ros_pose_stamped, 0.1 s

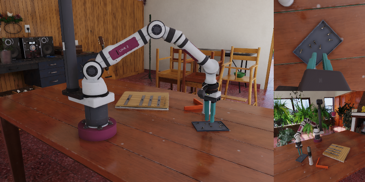R 341 -381 50, 10 -2 -99, -18 -98 0, 16. Camera -596 -710 457, 75 60 -28, 63 -78 -1
pose: {position: {x: 0.3406, y: -0.3814, z: 0.0495}, orientation: {x: 0.995, y: -0.091, z: 0.051, w: 0.006}}
gripper: {position: 0.0162}

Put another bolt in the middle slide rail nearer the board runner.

pose: {position: {x: 0.3405, y: -0.3812, z: 0.0479}, orientation: {x: 0.994, y: -0.092, z: 0.051, w: 0.008}}
